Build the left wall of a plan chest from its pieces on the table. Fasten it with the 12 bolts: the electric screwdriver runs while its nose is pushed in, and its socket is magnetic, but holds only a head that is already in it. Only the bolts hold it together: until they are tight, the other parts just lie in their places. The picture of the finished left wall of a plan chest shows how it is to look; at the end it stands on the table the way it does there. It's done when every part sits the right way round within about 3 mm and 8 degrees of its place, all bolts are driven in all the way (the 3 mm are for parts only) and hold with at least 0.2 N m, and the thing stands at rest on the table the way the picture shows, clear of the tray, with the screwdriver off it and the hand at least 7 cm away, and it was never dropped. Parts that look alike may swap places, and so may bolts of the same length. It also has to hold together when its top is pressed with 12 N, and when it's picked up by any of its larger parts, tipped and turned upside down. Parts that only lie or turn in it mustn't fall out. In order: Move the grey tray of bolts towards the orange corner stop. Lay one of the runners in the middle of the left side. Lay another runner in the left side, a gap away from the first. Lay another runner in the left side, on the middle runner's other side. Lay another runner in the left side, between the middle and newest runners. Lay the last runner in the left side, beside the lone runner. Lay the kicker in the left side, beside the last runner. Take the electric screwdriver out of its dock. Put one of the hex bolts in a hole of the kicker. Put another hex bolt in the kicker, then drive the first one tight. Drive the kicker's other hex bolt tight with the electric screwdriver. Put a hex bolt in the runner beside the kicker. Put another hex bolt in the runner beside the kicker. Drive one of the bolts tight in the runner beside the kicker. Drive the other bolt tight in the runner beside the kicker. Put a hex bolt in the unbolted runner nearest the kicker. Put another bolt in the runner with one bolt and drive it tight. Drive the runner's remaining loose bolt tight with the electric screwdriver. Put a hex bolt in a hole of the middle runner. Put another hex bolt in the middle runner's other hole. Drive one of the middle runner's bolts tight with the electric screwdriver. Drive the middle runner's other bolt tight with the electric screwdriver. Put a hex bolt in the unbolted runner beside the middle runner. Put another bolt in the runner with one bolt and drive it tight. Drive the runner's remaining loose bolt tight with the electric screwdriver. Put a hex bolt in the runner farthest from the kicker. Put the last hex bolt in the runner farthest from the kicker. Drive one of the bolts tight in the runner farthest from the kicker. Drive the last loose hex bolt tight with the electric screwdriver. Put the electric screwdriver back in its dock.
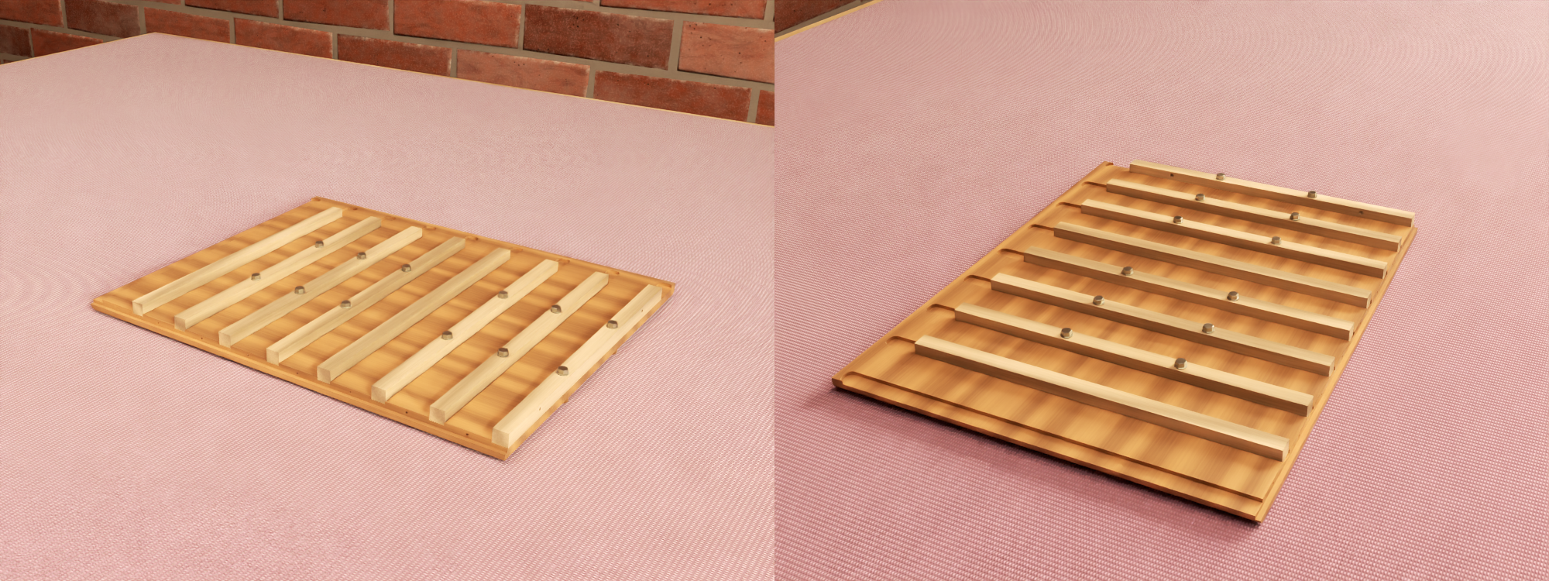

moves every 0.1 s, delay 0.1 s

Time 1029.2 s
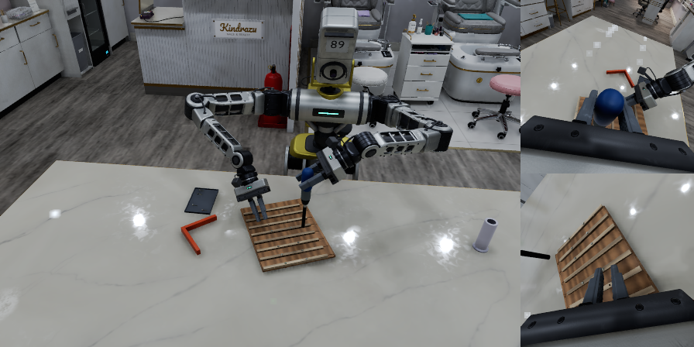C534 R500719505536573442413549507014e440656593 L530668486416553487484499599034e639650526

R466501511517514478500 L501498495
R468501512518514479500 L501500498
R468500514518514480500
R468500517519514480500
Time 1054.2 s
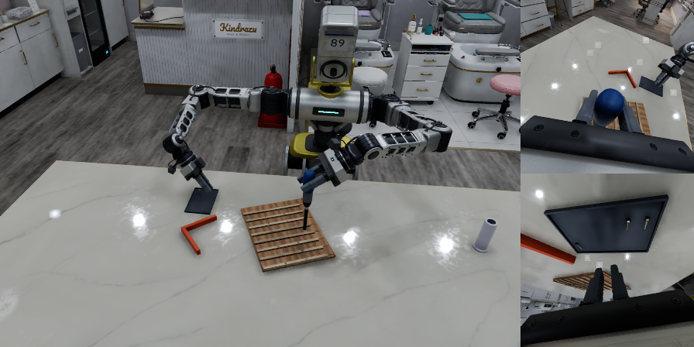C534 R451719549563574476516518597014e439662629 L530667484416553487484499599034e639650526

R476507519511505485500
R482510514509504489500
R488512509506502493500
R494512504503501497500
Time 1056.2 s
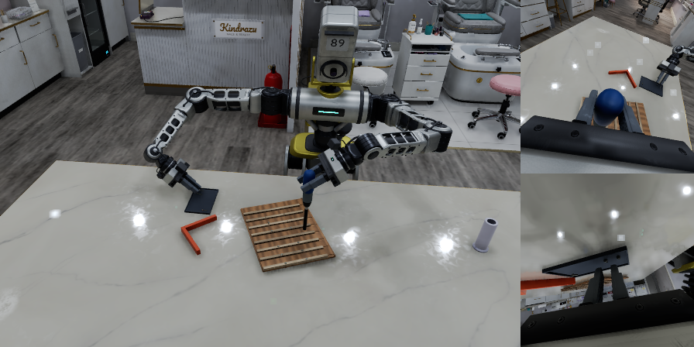C534 R442726556575564482524500597014e438662621 L530667484416553487484499599034e639650526

hold
hold
hold
hold
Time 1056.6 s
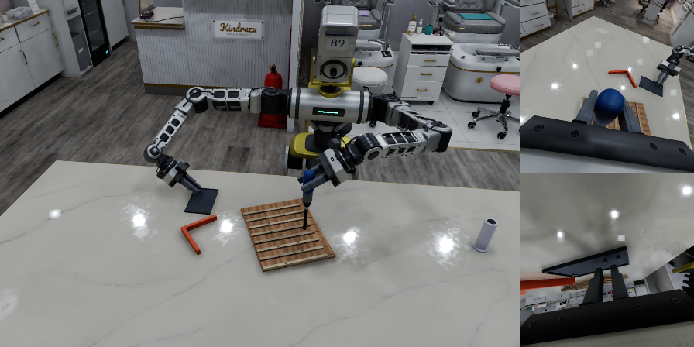C534 R442726556575564482524500597014e438662621 L530667484416553487484499599034e639650526

hold
hold
hold
hold
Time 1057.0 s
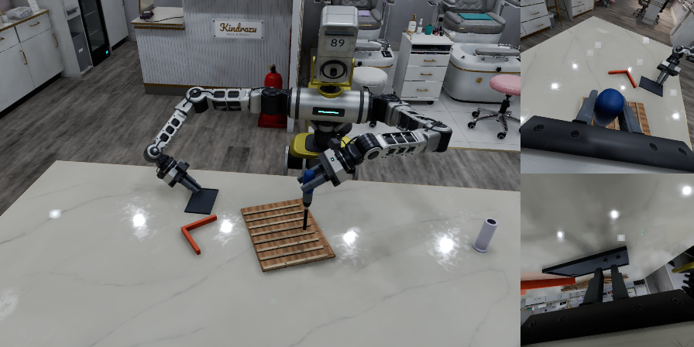C534 R442726556575564482524500597014e438662621 L530667484416553487484499599034e639650526

hold
hold
hold
hold
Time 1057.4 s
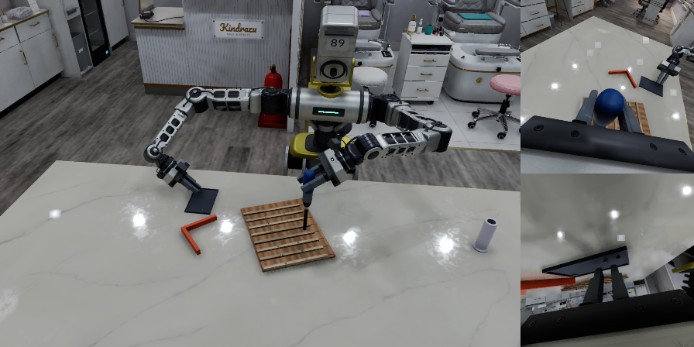C534 R442726556575564482524500597014e438662621 L530667484416553487484499599034e639650526

hold
hold
hold
hold
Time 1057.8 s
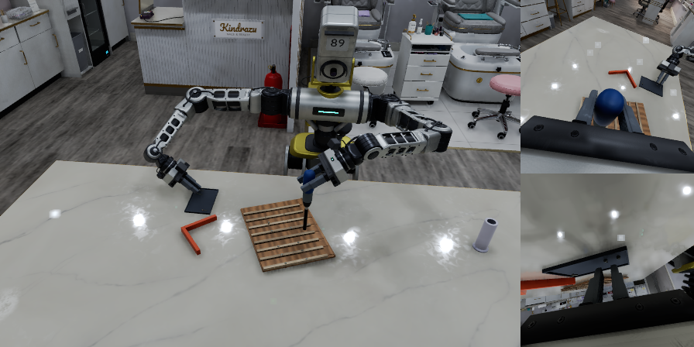C534 R442726556575564482524500597014e438662621 L530667484416553487484499599034e639650526

hold
hold
hold
hold
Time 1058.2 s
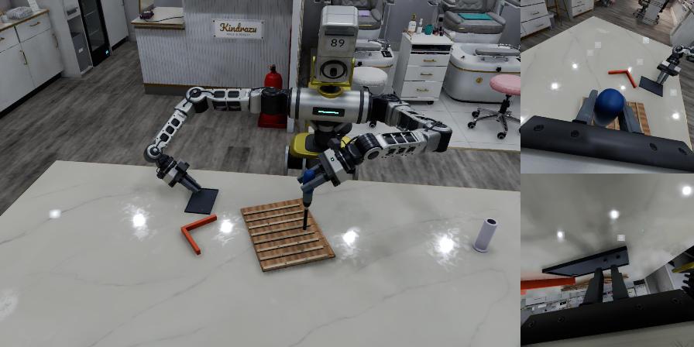C534 R442726556575564482524500597014e438662621 L530667484416553487484499599034e639650526

hold
hold
hold
hold
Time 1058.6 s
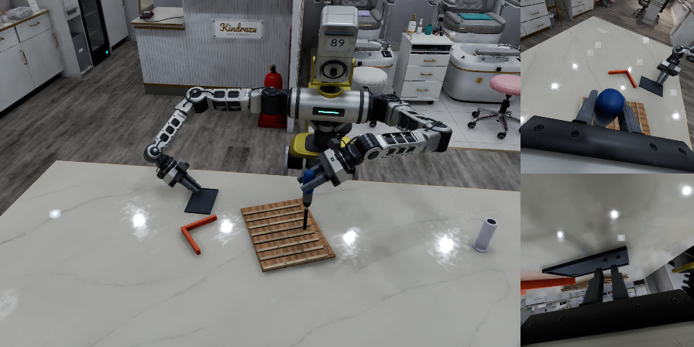C534 R442726556575564482524500597014e438662621 L530667484416553487484499599034e639650526

hold
hold
hold
hold
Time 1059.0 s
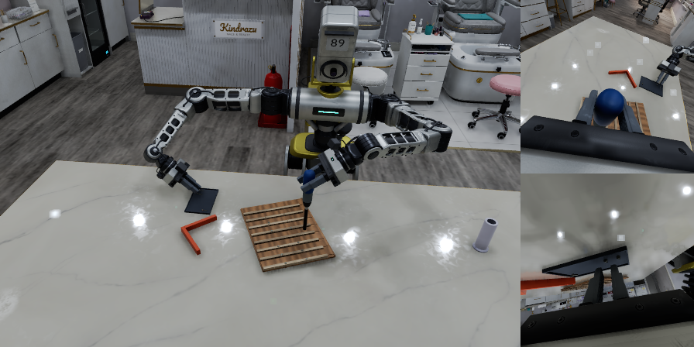C534 R442726556575564482524500597014e438662621 L530667484416553487484499599034e639650526

hold
hold
hold
hold
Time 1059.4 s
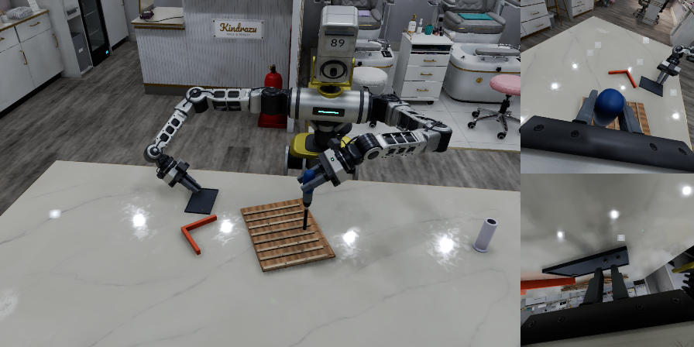C534 R442726556575564482524500597014e438662621 L530667484416553487484499599034e639650526

hold
hold
hold
hold
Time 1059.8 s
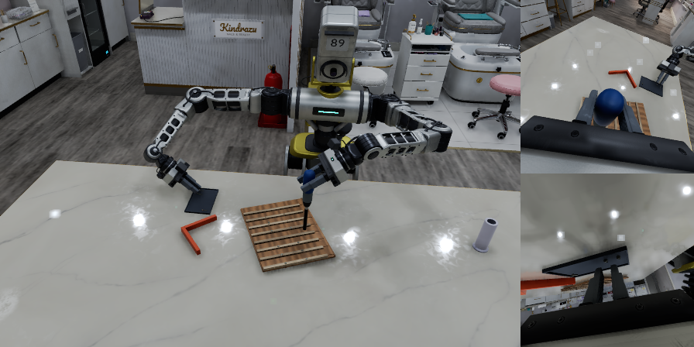C534 R442726556575564482524500597014e438662621 L530667484416553487484499599034e639650526

hold
hold
hold
hold
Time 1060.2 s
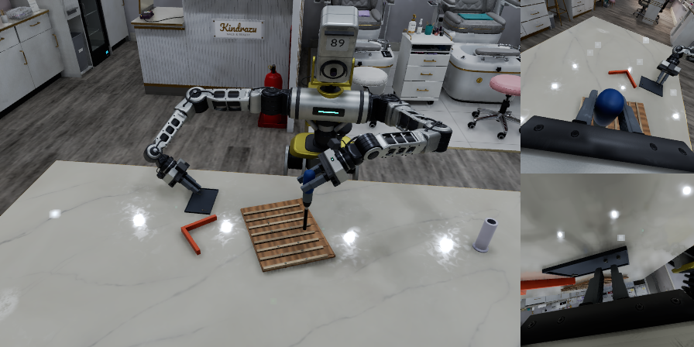C534 R442726556575564482524500597014e438662621 L530667484416553487484499599034e639650526

hold
hold
hold
hold
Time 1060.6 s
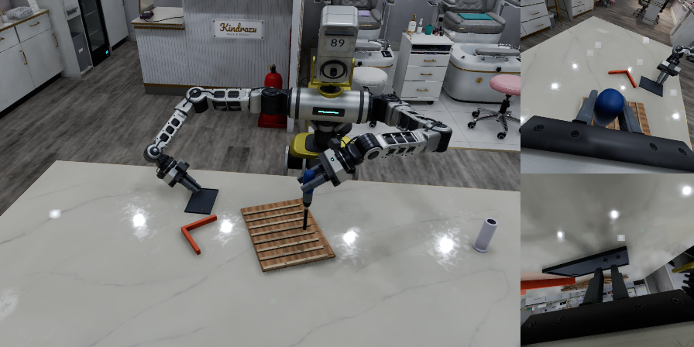C534 R442726556575564482524500597014e438662621 L530667484416553487484499599034e639650526

hold
hold
hold
hold
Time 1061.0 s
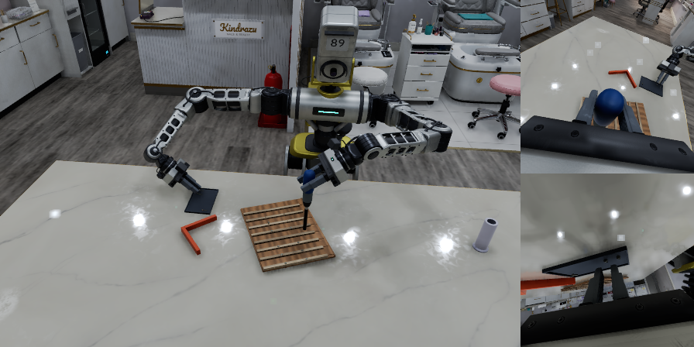C534 R442726556575564482524500597014e438662621 L530667484416553487484499599034e639650526

hold
hold
hold
hold
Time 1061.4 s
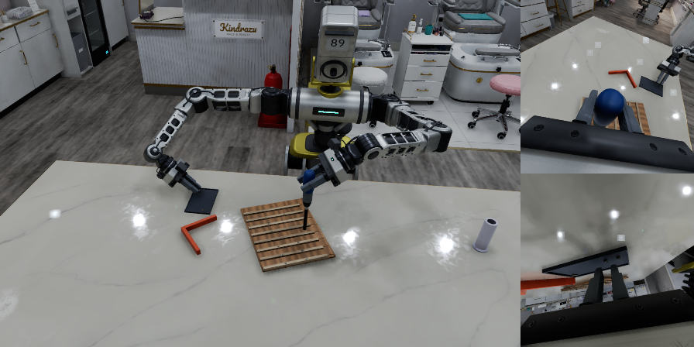C534 R442726556575564482524500597014e438662621 L530667484416553487484499599034e639650526

hold
hold
hold
hold
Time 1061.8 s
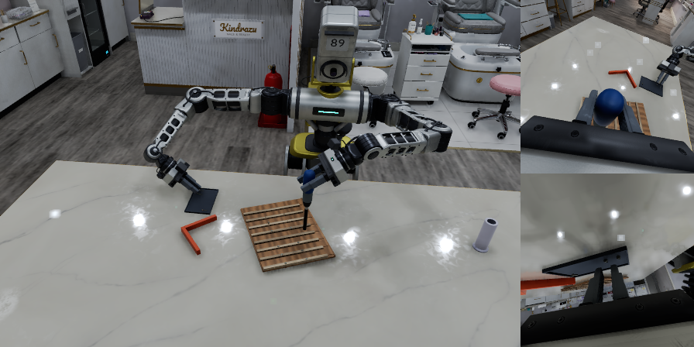C534 R442726556575564482524500597014e438662621 L530667484416553487484499599034e639650526

hold
hold
R500501500
R500503500500498500500
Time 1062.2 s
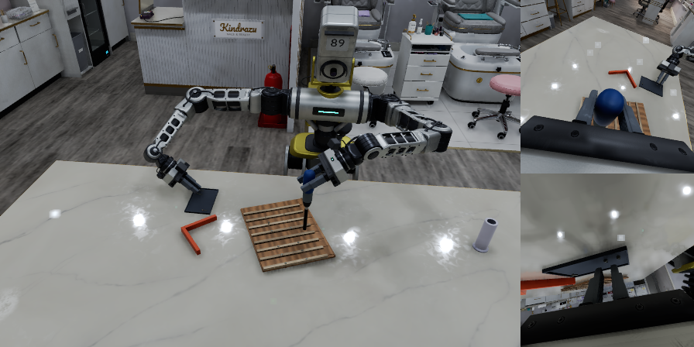C534 R442727556575564482524500597014e438662621 L530667484416553487484499599034e639650526

R500506501500497501500
R500507501
R501506501500499500500
R501505500
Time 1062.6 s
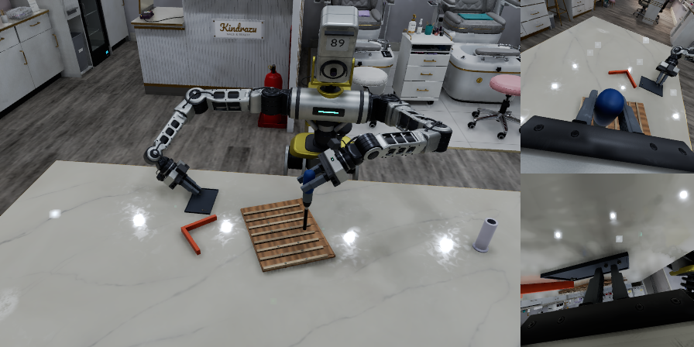C534 R442729556575565484522500598014e438662619 L530667484416553487484499599034e639650526

R500504500
hold
R500502501500500500486
hold
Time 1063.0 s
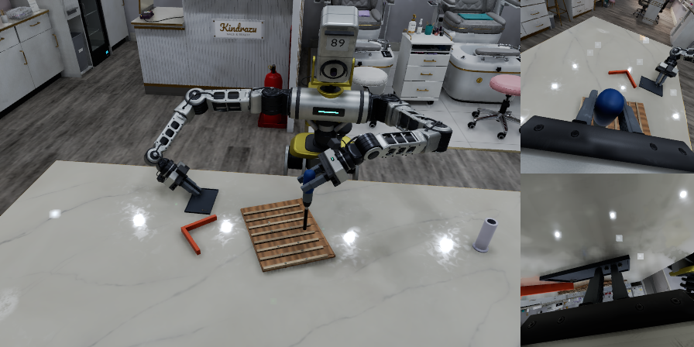C534 R442730556575564484521500598014e437662618 L530667484416552487484499599034e639650526

hold
hold
hold
R500500501
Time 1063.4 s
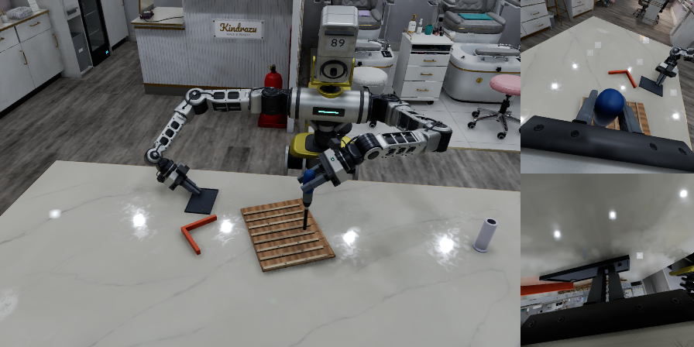C534 R442730556575564484521500598006e437662618 L530667484416552487484499599034e639650526

R501497501
R502491500499499501500
R504486499498499501500
R508483495495497503500
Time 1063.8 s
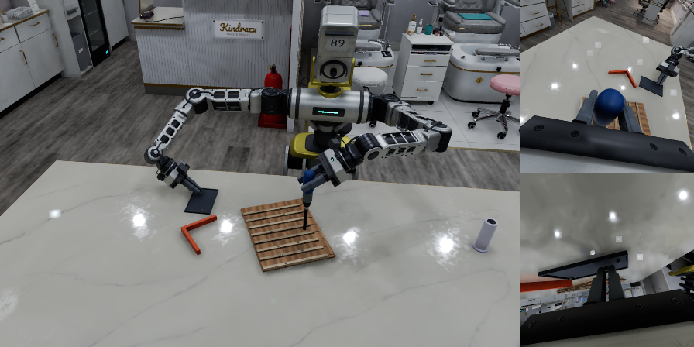C534 R443726556574565484520502598006e438662621 L530667484416553487484499599034e639650526

R513482490491495505500
R520484484487492507500
R525489480483489509500
R530494477481487512500
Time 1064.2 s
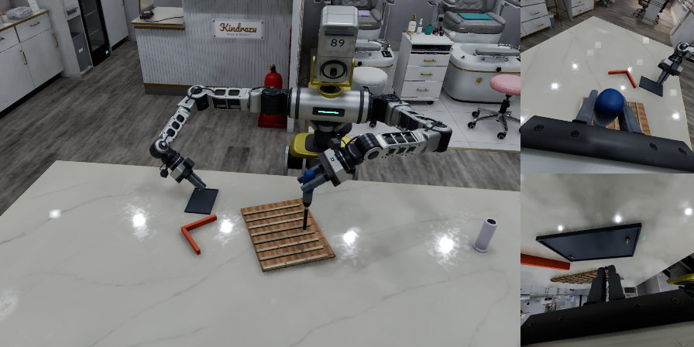C534 R450720551570568480510518598006e438661625 L530667484416553487484499599034e639650526

R533498476479486514500
R534500477479485515500
R534501478480484515500
R534501478480483515500
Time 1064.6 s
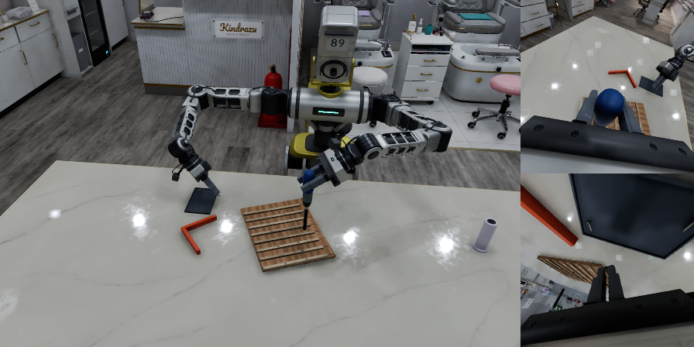C534 R466720539559576472478549584006e438661625 L530667484416553487484499599034e639650526

R534500478481483516500
R535498479482483517500
R536497479483483518500
R536498481484482518500
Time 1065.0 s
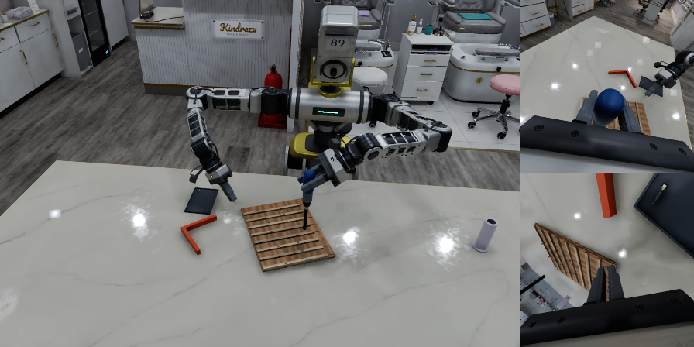C534 R481719530547581464444559558006e437661618 L530667484416553487484499599034e639650526

R536499484485482518500
R537499486485482518500e501495470
R539500487486482519500
R538500488487481520500e505493458
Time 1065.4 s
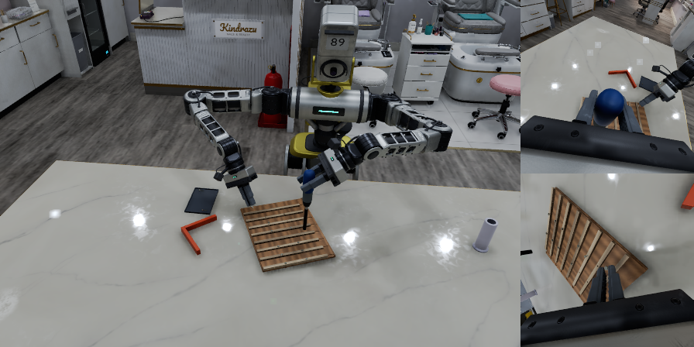C534 R498719523535583457417549526006e438659604 L530667484416553487484500599034e639649526

R537501489489481521500
R536499489489482521500
R535499491490482521500e518493451
R532501492492483519500
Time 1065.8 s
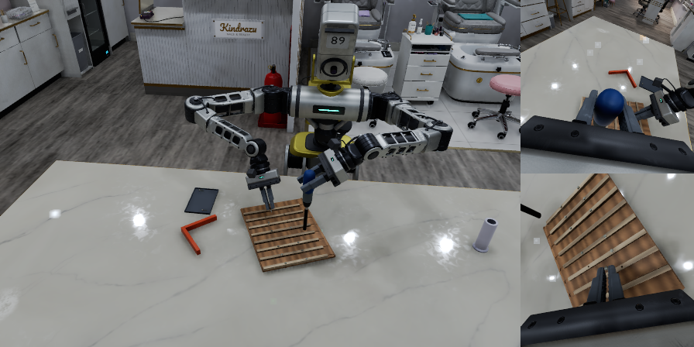C534 R514719519521585451402521494006e444656584 L530668484416553487484499599034e639649526

R528503492494486516500
R522506494495489512500
R515508496497492509500
R508509498498496505500
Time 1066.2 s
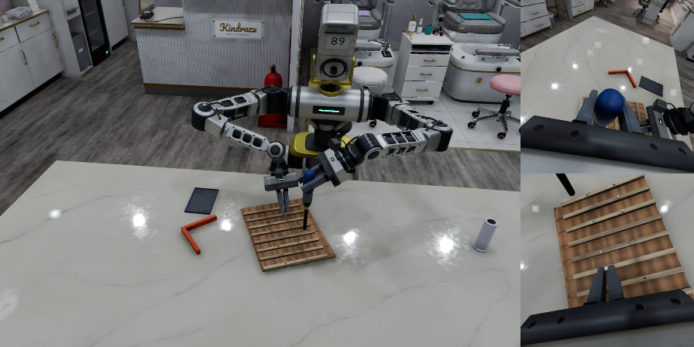C534 R524721516513584448403501476006e452656569 L530667484416553487484499599034e639649526

R503508500e505500494
R501505501
hold
R500500500
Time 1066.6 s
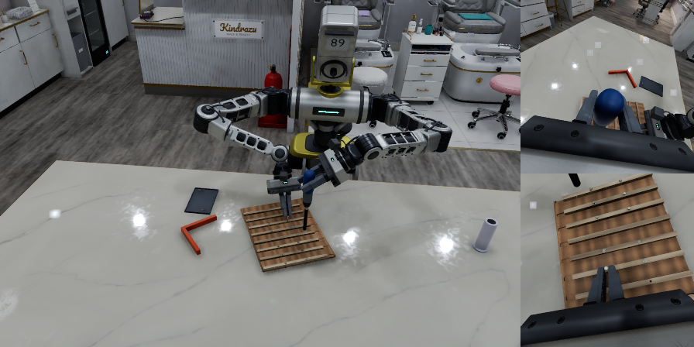C534 R525724516513584447403499475006e453656568 L530667484416552487484499599034e639650526

hold
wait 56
R500501501
R500502501
R500503500
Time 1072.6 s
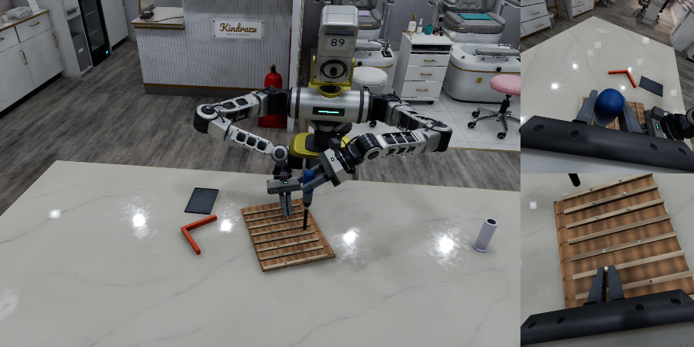C534 R525724516513584447403499475006e453656568 L530667484416553487484499599034e639650526

R500503500
R500502500
R500502500
hold
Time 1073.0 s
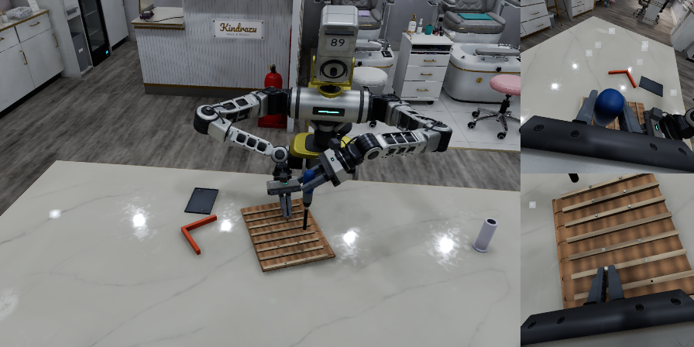C534 R525725516513584447403499475006e453657567 L530667484416553487484499599034e639650526

hold
hold
R500501500
hold
